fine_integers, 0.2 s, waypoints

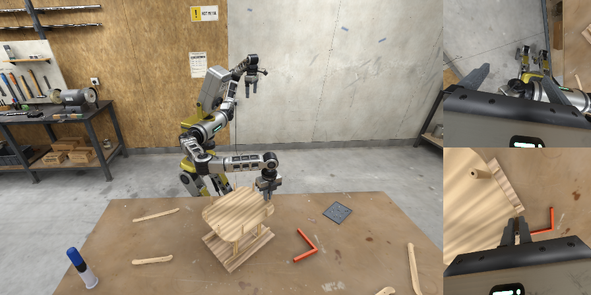R 554 -281 222, 1 0 -100, 63 77 1, 10. L 226 256 537, 0 -1 -100, 0 -100 1, 110. Base. Camera 765 -1018 944, -45 73 -51, 86 51 -4
55361,-28116,22237,10503,29470,86,963,22594,25637,53717,31364,27,10,11000,0,0,0

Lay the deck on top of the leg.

55327,-27939,20325,10483,29540,-128,0,22549,25647,53709,31358,28,16,11000,3,-6,-4
